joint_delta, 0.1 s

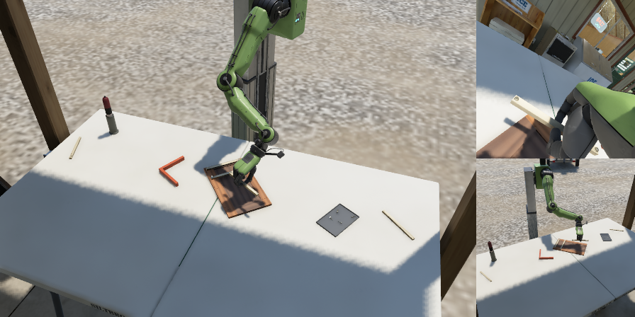R joints -7 47 74 -79 102, 303 -638 95, -7 -19 -98, -19 -96 20, 1, tips 18 35 106, 19 56 108, 6 44 64, -10 42 57. Torso joints 820. Base. Camera 995 -1527 1197, -48 59 -65, 79 62 -1

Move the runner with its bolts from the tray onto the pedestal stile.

R462508520541486499t501503499i501497498m500500500r500500500 B500500500
